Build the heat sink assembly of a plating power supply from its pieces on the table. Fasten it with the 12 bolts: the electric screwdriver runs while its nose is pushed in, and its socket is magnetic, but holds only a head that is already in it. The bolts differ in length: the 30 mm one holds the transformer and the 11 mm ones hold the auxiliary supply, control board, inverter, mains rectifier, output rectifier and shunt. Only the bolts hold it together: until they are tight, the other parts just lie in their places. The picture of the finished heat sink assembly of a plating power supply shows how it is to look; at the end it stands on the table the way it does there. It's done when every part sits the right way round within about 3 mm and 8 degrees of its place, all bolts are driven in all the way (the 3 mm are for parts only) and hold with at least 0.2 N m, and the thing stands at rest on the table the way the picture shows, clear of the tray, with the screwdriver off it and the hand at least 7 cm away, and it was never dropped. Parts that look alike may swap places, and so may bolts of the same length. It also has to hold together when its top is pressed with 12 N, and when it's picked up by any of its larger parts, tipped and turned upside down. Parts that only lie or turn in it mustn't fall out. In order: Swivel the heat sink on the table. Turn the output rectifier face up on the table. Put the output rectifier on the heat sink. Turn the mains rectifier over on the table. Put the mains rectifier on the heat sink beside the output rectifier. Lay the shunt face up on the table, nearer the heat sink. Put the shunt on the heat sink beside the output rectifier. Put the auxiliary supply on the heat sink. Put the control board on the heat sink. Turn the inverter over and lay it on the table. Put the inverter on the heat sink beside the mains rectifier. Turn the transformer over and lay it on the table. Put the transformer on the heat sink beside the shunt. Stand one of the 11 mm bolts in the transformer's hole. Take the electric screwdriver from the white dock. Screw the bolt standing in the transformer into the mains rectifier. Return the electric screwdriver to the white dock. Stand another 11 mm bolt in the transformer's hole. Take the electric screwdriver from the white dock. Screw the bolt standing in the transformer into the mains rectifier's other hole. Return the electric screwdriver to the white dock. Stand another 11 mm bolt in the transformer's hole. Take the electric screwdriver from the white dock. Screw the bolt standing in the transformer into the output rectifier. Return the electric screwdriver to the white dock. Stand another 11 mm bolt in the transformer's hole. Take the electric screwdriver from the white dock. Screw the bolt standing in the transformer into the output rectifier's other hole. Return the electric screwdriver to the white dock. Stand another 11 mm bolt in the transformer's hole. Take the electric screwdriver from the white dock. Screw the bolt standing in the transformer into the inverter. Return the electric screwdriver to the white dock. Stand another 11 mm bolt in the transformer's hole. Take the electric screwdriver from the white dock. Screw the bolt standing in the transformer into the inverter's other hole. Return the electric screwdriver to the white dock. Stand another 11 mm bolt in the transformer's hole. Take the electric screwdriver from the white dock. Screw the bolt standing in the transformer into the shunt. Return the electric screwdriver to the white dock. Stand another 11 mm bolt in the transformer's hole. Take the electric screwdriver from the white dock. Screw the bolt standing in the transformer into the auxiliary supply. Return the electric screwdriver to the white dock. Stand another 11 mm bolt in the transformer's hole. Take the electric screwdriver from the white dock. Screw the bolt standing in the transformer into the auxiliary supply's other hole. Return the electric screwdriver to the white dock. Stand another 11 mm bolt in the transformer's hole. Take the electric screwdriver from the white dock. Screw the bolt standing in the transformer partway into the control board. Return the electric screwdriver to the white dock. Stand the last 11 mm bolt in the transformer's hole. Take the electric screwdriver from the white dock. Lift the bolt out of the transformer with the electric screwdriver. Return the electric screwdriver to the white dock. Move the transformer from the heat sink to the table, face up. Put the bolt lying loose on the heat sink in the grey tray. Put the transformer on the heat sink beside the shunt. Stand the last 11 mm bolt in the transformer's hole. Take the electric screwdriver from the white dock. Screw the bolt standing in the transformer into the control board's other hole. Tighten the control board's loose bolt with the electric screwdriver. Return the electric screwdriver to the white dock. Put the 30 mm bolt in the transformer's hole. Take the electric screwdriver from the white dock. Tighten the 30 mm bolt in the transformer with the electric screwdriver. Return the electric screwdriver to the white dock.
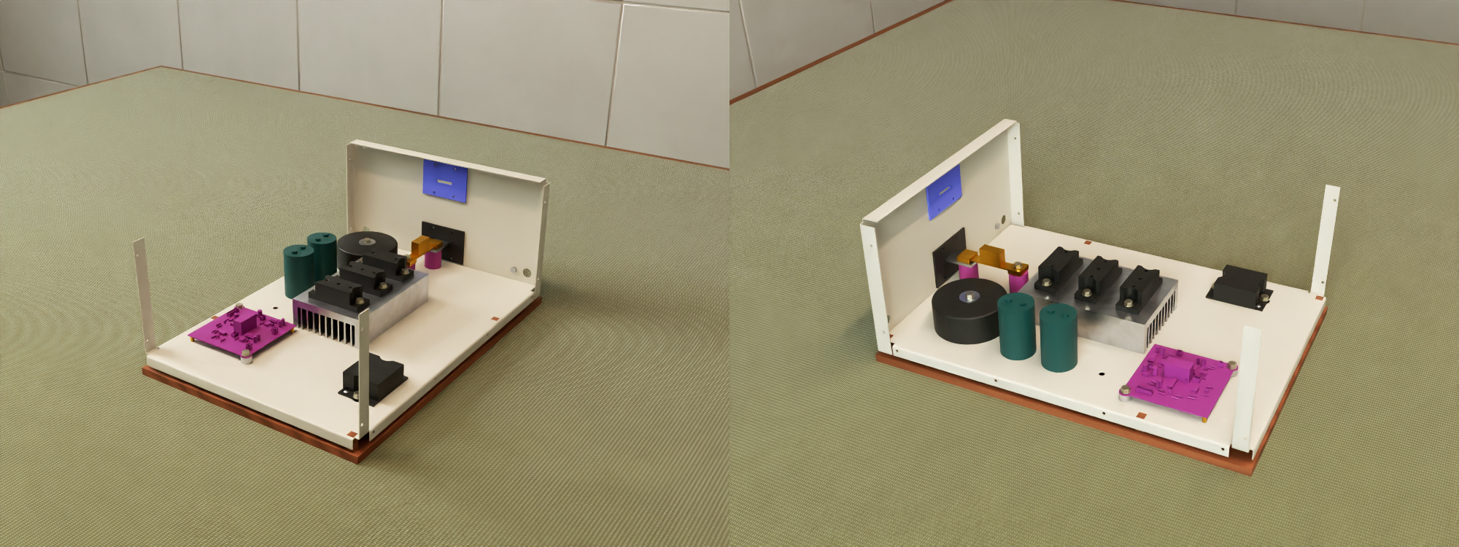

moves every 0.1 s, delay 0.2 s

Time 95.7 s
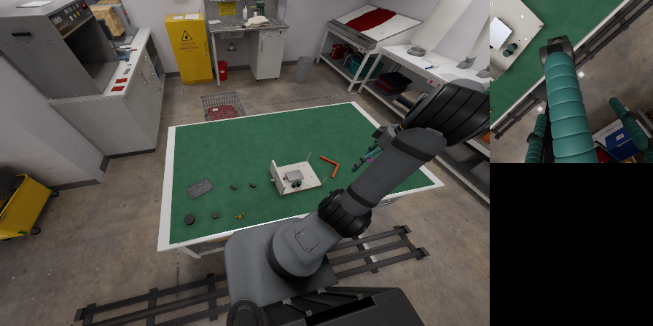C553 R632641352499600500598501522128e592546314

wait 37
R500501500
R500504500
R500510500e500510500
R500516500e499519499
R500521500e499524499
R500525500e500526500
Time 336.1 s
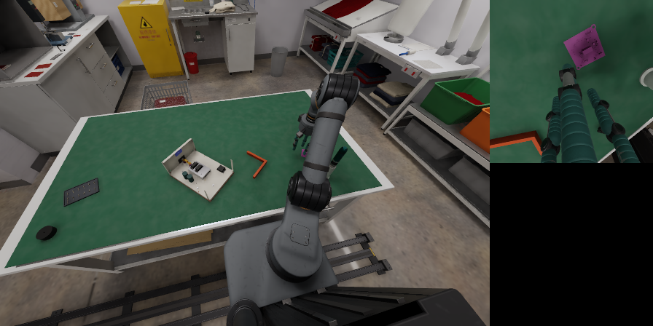C553 R579669406499600499600501495054e565561360

hold
hold
hold
hold
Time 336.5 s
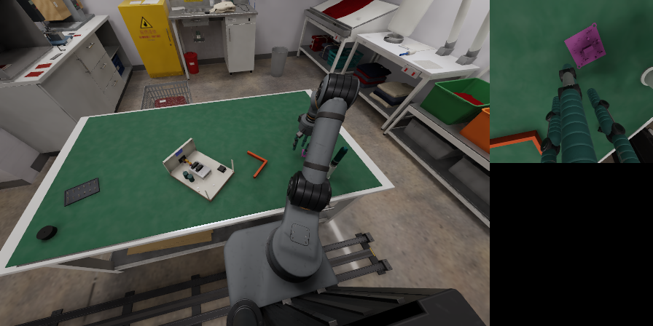C553 R580669406499600499600501495054e565561360

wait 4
R501500500500500500526
R502499500
R504499501
R506498502
R509497502
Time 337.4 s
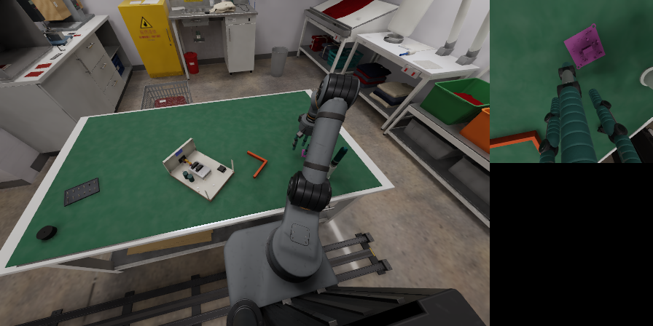C553 R580669406499600499600501495064e566561360

R513495503
R518494504
R522492505
R521492505
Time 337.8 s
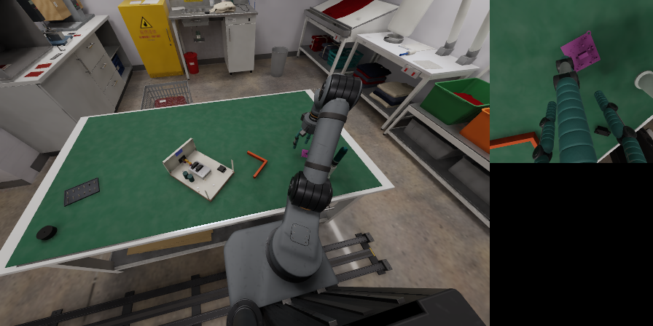C553 R584668407499600499600501495080e568562360

R517494504501500500500
R512497503
hold
R501499501
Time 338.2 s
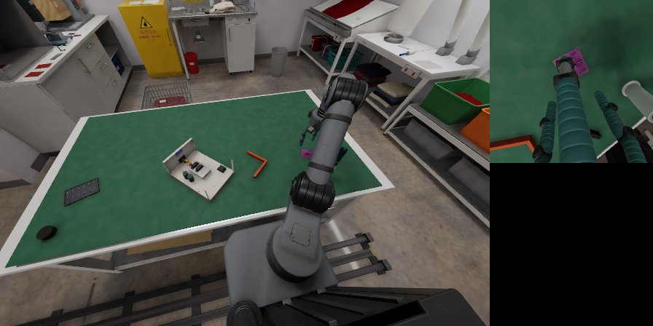C553 R592664409499600500600501495080e573564360

hold
hold
hold
hold
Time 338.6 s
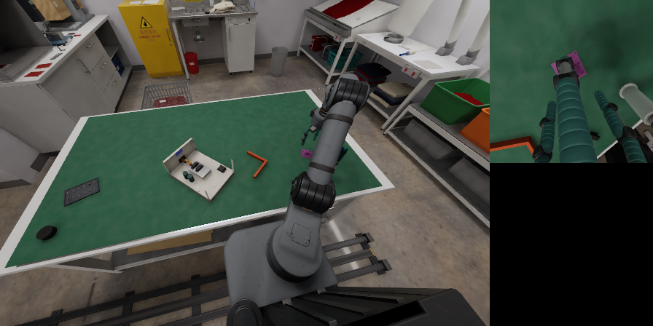C553 R594664409499600500600501495080e574565360

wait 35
R500500500500500500464
R500501500500502500500
R501501500500504500500
R501501500500508500500
R501502500500512500500
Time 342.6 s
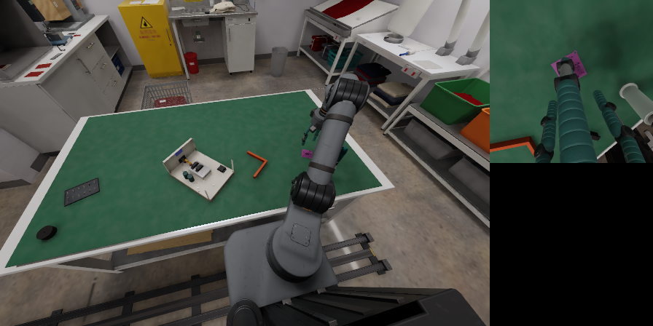C553 R594664409499600500600501494070e574565360

R501503500500516500500
R501504500500518500500
R502504500500521500500
R501505499500523500500
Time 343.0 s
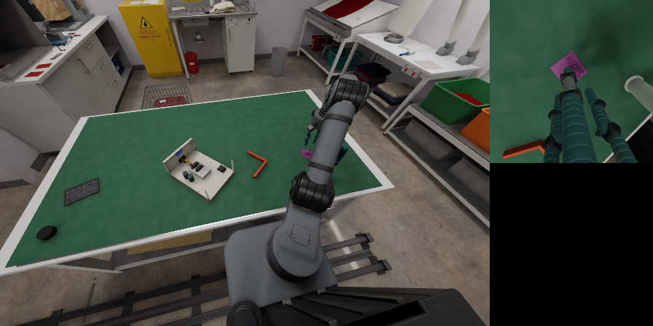C553 R594665409499600500597501477044e574565361

R501505499500526500500
R502506499500529500500
R502507500500533499500
R502507500500535499500
